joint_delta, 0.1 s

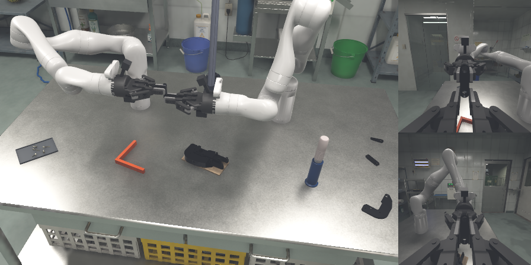R joints -59 72 -82 115 -33 39 114, 440 -124 349, 1 100 0, 100 -1 1, 15. L joints 3 42 -16 116 -100 75 160, 441 -78 318, -1 -100 1, -100 1 0, 15. Camera 1390 157 978, -76 -12 -64, -15 99 0

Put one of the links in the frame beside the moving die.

R500500500500500500500515 L500500500500500500500485
